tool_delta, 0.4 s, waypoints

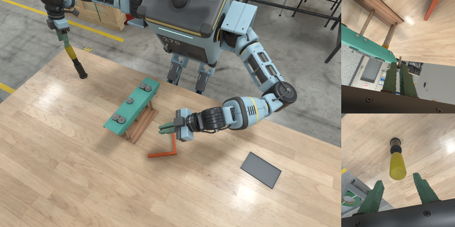R -543 653 854, -16 98 -15, 68 0 -74, 58. L -47 704 381, -86 51 8, 0 16 -99, 8. Base. Camera 901, -2 84 54, 100 2 0

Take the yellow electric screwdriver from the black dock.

R500500499 L431463572505471516492 B500500500
